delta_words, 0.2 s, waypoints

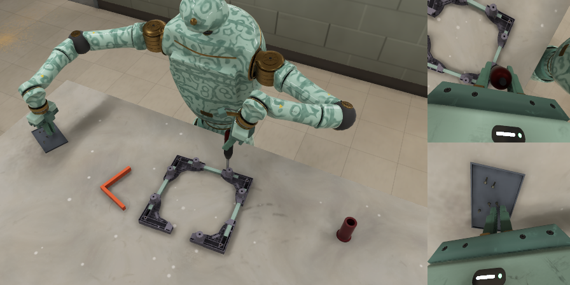R -667 1105 1054, 0 100 0, 45 0 89, 8. L 43 956 856, -42 90 8, 19 0 98, 32. Base. Camera 1134, 0 74 67, 100 0 0

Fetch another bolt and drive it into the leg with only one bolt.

R right 1 down 2 ccw 1 open 1 L down 1 tipaway 0 close 10
